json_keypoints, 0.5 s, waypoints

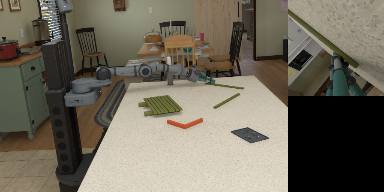R 982 222 17, 87 25 -42, -41 -12 -91, 3. Base. Camera 728 -2238 631, -10 96 -27, 99 8 -8
{"arm": {"points": [877.3, 192.0, 67.7, 986.2, 223.8, 27.0, 977.0, 220.9, 6.5]}, "base": [0.0, 0.0, 0.000]}

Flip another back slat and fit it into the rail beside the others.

{"arm": {"points": [872.9, 179.6, 67.7, 982.6, 211.6, 28.7, 971.9, 208.3, 4.9]}, "base": [0.0, -0.1, 0.000]}
